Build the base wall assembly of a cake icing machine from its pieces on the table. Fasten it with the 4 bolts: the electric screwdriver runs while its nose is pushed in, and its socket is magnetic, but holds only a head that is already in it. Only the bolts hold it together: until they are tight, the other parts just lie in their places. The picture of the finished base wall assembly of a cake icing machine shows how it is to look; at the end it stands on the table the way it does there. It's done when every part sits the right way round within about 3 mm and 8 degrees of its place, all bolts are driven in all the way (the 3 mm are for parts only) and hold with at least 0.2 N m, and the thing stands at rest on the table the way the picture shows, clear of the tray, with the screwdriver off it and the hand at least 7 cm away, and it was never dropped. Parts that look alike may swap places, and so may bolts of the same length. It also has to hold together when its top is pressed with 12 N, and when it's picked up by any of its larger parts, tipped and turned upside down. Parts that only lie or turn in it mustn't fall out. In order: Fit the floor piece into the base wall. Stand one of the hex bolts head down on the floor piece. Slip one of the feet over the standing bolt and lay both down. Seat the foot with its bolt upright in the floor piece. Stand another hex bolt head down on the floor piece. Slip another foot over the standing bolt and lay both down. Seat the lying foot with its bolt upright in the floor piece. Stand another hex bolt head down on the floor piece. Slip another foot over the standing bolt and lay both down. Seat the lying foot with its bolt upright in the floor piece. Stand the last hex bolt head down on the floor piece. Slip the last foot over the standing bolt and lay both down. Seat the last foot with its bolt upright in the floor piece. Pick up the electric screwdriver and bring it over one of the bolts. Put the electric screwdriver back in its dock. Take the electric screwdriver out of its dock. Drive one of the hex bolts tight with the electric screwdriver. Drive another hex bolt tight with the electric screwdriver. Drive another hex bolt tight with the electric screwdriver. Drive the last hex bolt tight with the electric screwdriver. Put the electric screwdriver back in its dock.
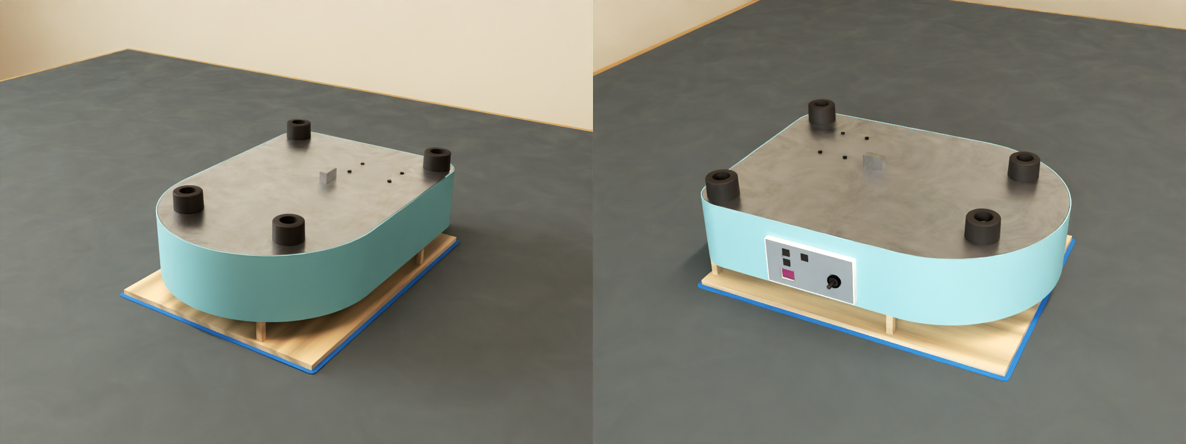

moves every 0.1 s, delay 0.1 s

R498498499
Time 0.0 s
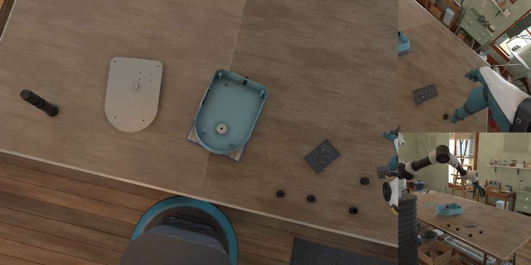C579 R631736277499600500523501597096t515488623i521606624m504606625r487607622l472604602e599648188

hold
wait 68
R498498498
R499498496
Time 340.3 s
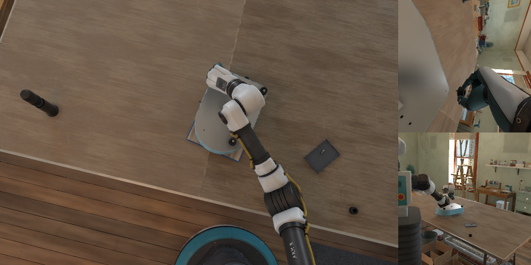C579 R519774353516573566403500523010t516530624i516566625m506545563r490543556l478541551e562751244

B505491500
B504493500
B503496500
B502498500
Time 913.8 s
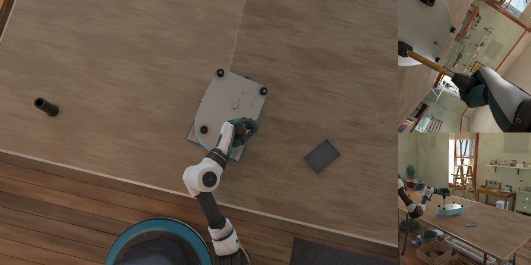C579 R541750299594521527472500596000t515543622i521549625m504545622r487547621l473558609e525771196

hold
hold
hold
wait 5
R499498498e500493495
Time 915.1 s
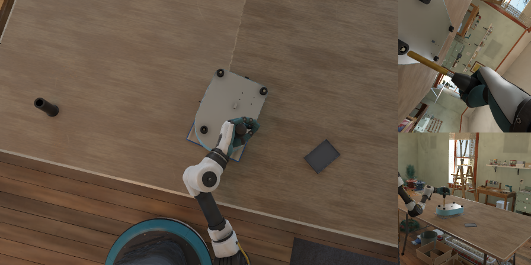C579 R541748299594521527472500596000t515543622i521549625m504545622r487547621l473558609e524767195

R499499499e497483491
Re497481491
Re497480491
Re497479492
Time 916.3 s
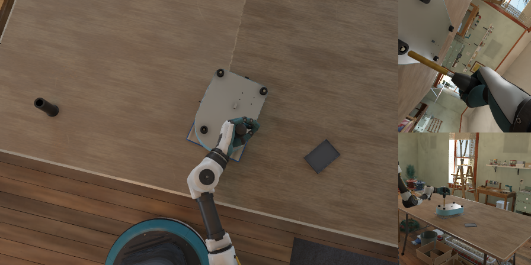C579 R541748299594520527472500596000t516543622i521549625m504545622r487547621l473556609e519746187

Re500492499
hold
hold
hold
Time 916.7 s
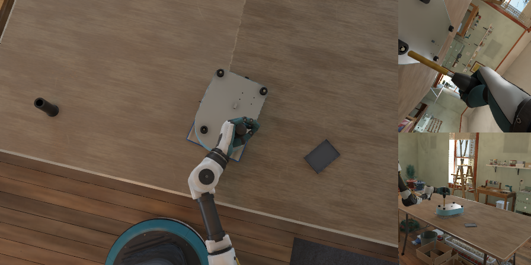C579 R541748299594520527472500596000t516543622i521549625m504545622r487547621l473556609e518743186

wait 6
Rl501499500
hold
hold
hold
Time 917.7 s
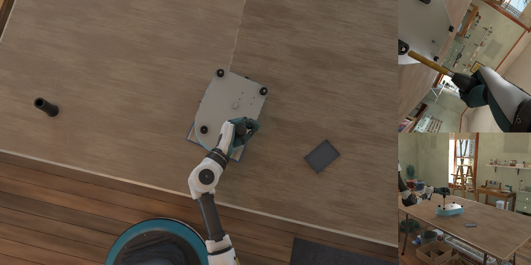C579 R541748299594520527472500596000t516543622i521549625m504544622r487547621l473556609e518743186

hold
hold
hold
hold
hold
hold
hold
hold
hold
hold
hold
hold
hold
hold
hold
hold
Rt509519492l500499499
hold
hold
Rl501500500
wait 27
Rt510519492
hold
Rl500501500
hold
hold
R499499499
R499500499
R498500499
R498500499
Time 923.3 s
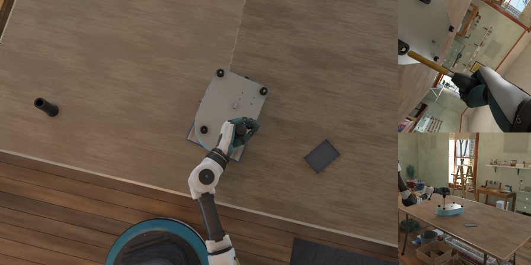C579 R541748299594520527472500596000t516543622i521549625m504544622r487547621l472557609e518743186

hold
hold
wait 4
R500500500
R500503500e502504501
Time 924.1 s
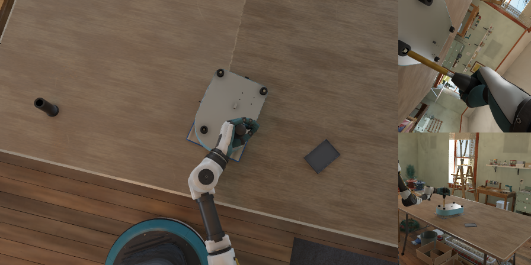C579 R541749299594520527472500596000t516543622i521549625m504544622r487547621l472557609e518743186

R499504499
Rl501500500
hold
hold
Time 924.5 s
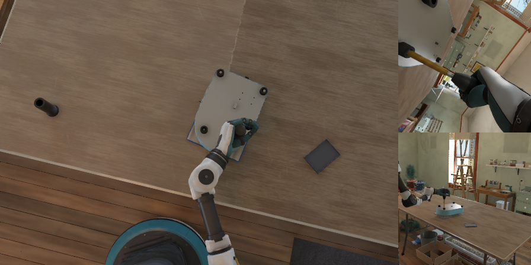C579 R541751299594520527472500596000t516543622i521549625m504544622r487547621l473557609e518744186

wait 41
Rl499500500
hold
hold
Rl501499500
hold
hold
hold
hold
hold
hold
hold
hold
hold
Rl501500500
hold
hold
hold
hold
R499498500
hold
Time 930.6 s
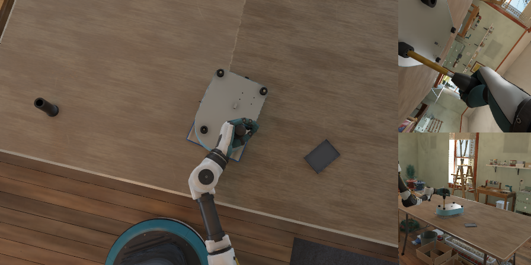C579 R541751299594520527472500596000t516543622i521549625m504544622r487547621l473557609e518744186

R499498500
Rt509519492
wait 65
R499498500
hold
hold
R499498499
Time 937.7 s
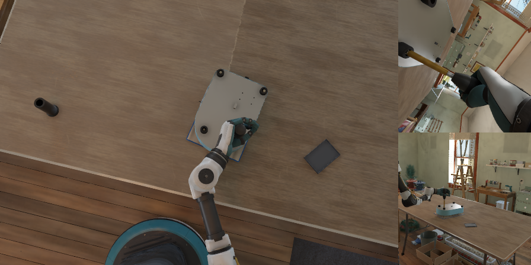C579 R541751300594520527472500596000t515543622i521549625m504544622r487547621l473557609e518744186

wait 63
R499498499
R499499498
hold
hold
hold
hold
hold
hold
hold
hold
hold
hold
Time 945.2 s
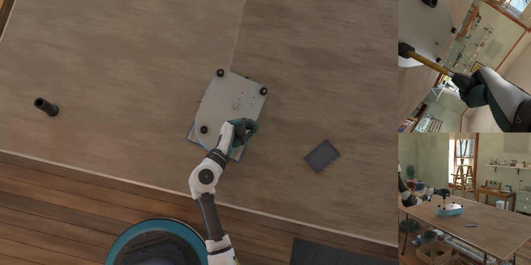C579 R541751299594520527472500596000t515543622i521549625m504544622r487547621l472556609e518744186

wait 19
Rl500499500
hold
hold
Rl501499500
hold
hold
Rl501499500
hold
hold
hold
hold
hold
Rl500499499
hold
hold
Rl501500500
hold
hold
hold
hold
hold
hold
hold
hold
hold
hold
hold
hold
hold
hold
Rt510519492
hold
hold
hold
Rm501498499
hold
hold
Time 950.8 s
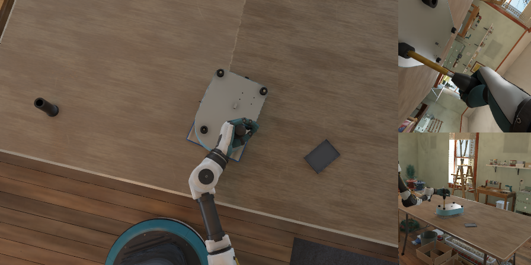C579 R541751299594520527472500596000t516543622i521549625m504545622r487547621l473556609e518744186

Rl500501500
R500498499
R499499500
hold
hold
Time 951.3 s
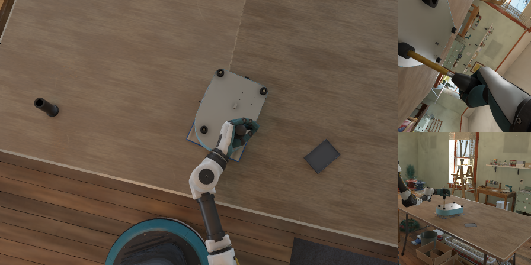C579 R541752299594520528472500596000t516543622i521549625m505545623r487547621l473557609e518744186

R499498499
hold
hold
R500498499t509519492
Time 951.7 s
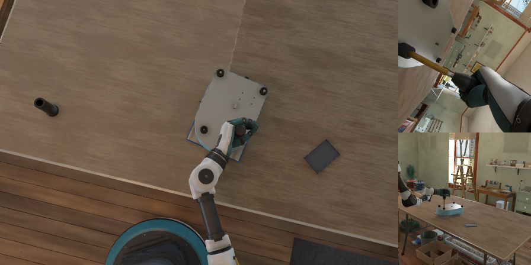C579 R541752299594520527472500596000t516543622i521549625m505545623r487547621l472557609e518744186

hold
R499498499
Rl501500500
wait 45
R499498499
R499500499
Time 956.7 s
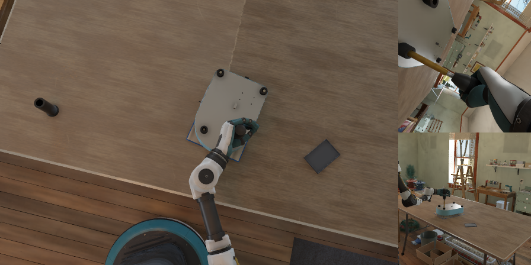C579 R541752299594520527472500596000t516543622i521549625m505545623r487547621l473557609e518744186

R499501499
R499502499
R499503499
R499504499
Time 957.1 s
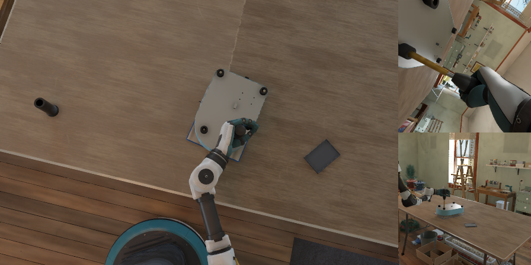C579 R541752299594521528472499596000t516543622i521549625m505545623r487547621l473557609e518744186

Rl500501500
R499503499
hold
R499503499
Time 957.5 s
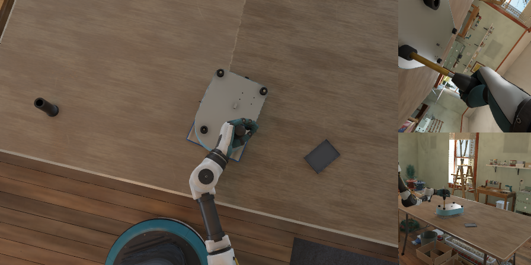C579 R541753299594521528472499596000t516543622i521549625m505545623r487547621l472558609e518744186

hold
hold
hold
Rl501500500
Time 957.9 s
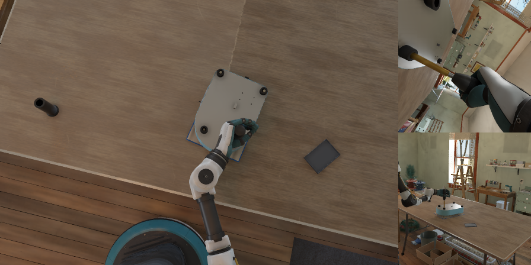C579 R541753299594521528472499596000t516543622i521549625m505545623r487547621l472558609e518744186

hold
hold
hold
hold
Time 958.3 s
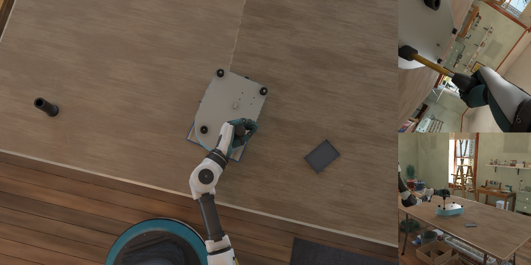C579 R541753299594521528472499596000t516543622i521549625m505545623r487547621l473558609e518744186

hold
hold
hold
hold
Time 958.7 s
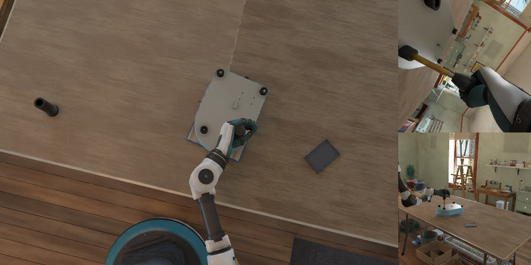C579 R541753299594521528472499596000t516543622i521549625m505545623r487547621l473558609e518744186

R499503499
hold
R499503499
hold
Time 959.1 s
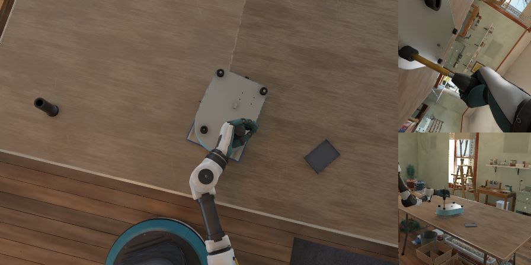C579 R541754299594521528472499596000t516543622i521549625m505545623r487547621l473558609e517744186

hold
hold
hold
R499503499
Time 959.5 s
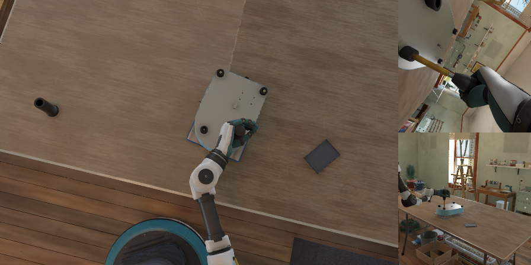C579 R541754299594521528472499596000t516543622i521549625m505545623r487547621l473558609e517744186

hold
hold
hold
hold
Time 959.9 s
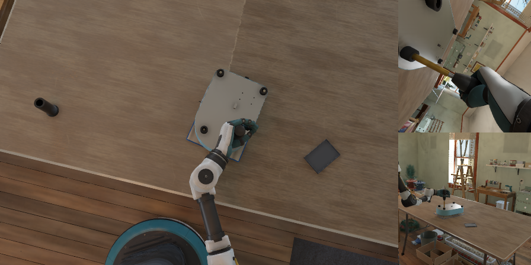C579 R541754299594521528472499596000t516543622i521549625m505545623r487547621l473558609e517744186

hold
Rl501500500
hold
R500502499
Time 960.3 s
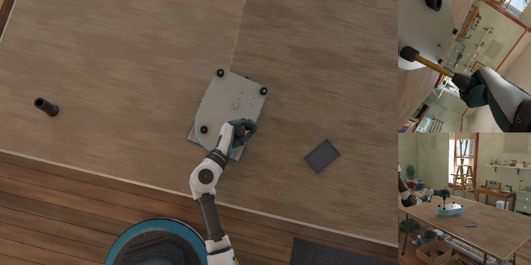C579 R541754299594521528472499596000t516543622i521549625m505545623r487547621l473558609e517744186

hold
hold
R499502499
hold
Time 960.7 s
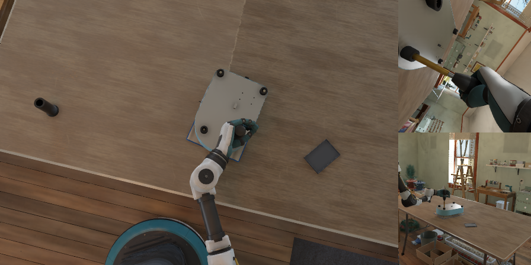C579 R542754299594521528472499596000t516543622i521549625m505545623r487547621l473558609e518744186

hold
R499502500
hold
R499502499
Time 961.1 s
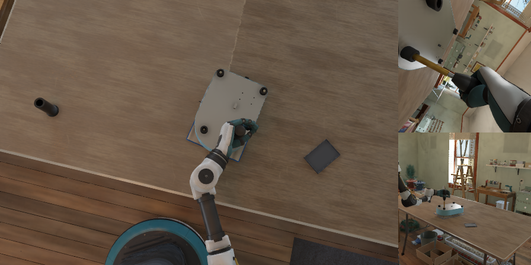C579 R541754299594521528472499596000t516543622i521549625m505545623r487547621l473558609e517744186

hold
R499502499
R499503499
hold
